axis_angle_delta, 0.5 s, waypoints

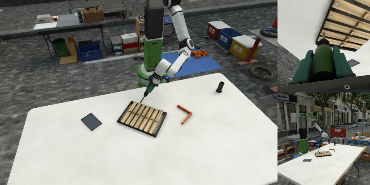R 774 -311 184, -8 -42 -90, 98 -18 0, 37. Base. Camera 1681 -600 1032, -71 16 -68, 25 97 -3

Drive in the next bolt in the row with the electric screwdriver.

position: 0.5 -3.8 2.6; rotation: 0.99 -0.16 -0.01 19.5; gripper: 0.0
base: 0.0 0.0 0.0
